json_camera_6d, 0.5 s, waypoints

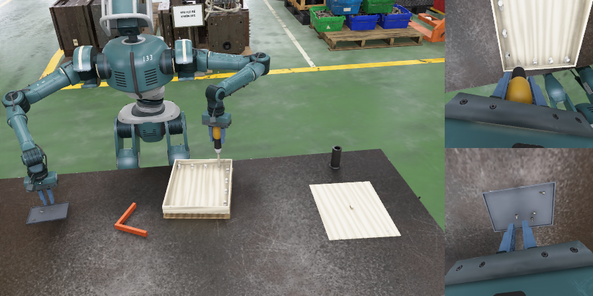R -685 208 1541, 4 84 55, -96 19 -22, 16. L -20 -36 1623, 3 84 53, -93 -16 32, 36. Base. Camera 1035, -4 -83 -55
{"right": {"position": [-0.685, 0.208, 1.541], "rotation": [0.285, 0.516, -0.808, -0.958, 0.187, -0.219], "gripper": 0.016}, "left": {"position": [-0.020, -0.036, 1.623], "rotation": [-0.354, 0.510, -0.784, -0.935, -0.163, 0.316], "gripper": 0.036}, "base": [0.000, 0.000, 0.000]}

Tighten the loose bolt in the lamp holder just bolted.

{"right": {"position": [-0.684, 0.208, 1.541], "rotation": [0.285, 0.516, -0.807, -0.958, 0.186, -0.219], "gripper": 0.016}, "left": {"position": [-0.020, -0.029, 1.627], "rotation": [-0.354, 0.511, -0.784, -0.935, -0.163, 0.316], "gripper": 0.000}, "base": [0.000, 0.000, 0.000]}
